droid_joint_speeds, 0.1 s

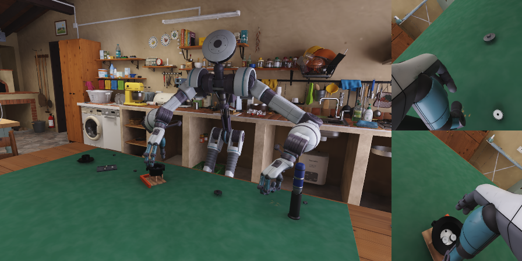R joints 65 29 -49 105 26 -82 44, 751 -64 122, 1 0 -100, 99 12 1, 116, tips 21 -10 153, 34 126 154, 9 127 154. L joints 35 61 -16 91 78 -55 -27, 673 517 44, 0 0 -100, -86 51 0, 11, tips 24 -36 133, 26 -81 136, 8 -54 93. Torso joints 480. Base. Camera 1669 665 531, -86 -46 -21, -48 88 2

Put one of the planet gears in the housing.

[0.00, 0.00, 0.00, 0.00, 0.00, 0.00, 0.00, 0.02, 0.000, 0.000, 0.000, 0.000, 0.000, 0.000, 0.000, 0.000, 0.000, 0.00, 0.00, 0.00, 0.00, 0.00, 0.00, 0.00, 0.90, 0.000, 0.000, 0.000, 0.000, 0.000, 0.000, 0.000, 0.000, 0.000, 0.000, 0.000, 0.000, 0.00]
